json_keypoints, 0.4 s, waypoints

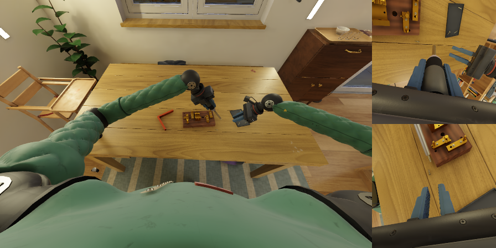R 584 -281 135, 8 58 -81, 99 -14 0, 18. L 595 -116 232, 1 -57 -82, 0 -82 57, 31. Camera 131 0 763, 54 3 -84, 4 -100 0
{"right": {"points": [574.8, -349.9, 232.4, 565.4, -278.0, 135.0, 602.5, -283.2, 134.8]}, "left": {"points": [593.5, -47.5, 330.3, 594.5, -137.1, 246.6, 594.5, -95.5, 217.4]}}

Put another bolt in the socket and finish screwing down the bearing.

{"right": {"points": [569.9, -344.7, 223.9, 587.4, -293.9, 115.0, 615.4, -317.3, 114.7]}, "left": {"points": [649.1, -65.9, 349.3, 649.9, -96.3, 231.5, 649.9, -55.3, 228.1]}}
